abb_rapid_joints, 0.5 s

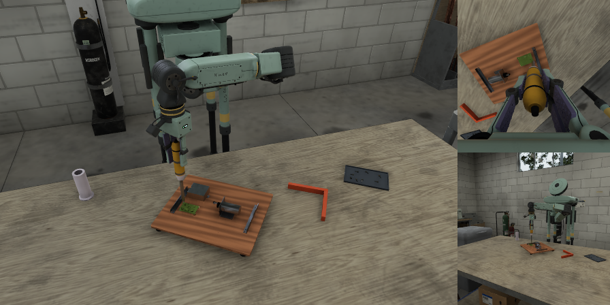R joints -44 110 73 116 64 95 -21, 601 -134 206, -1 0 -100, -83 -56 1, 29. Torso joints 611. Base. Camera 1392 -207 779, -78 22 -58, 28 96 -1
MoveAbsJ [-43.9,110.4,73.0,116.4,63.8,95.0,-21.1], vmax, fine, tool0;
g_MoveTo 28.8;
Set_torso [610.8];
Set_base [0.0,0.0,0.0];

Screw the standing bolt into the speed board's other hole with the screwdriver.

MoveAbsJ [-43.9,110.3,73.2,116.6,64.0,94.8,-21.2], vmax, fine, tool0;
g_MoveTo 0.0;
